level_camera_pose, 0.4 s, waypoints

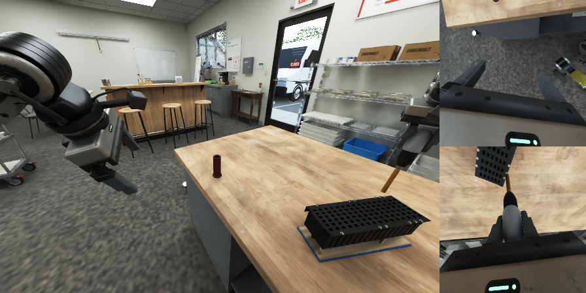R 553 183 375, 17 96 21, -71 -3 71, 34. L -197 186 274, 10 91 41, 31 36 -88, 108. Base. Camera 476, 0 45 89, 100 0 0
R638546344517596521429497571034 L451547318510591541531536412108 B500500500

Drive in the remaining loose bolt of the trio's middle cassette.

R638547343518596523430497571025
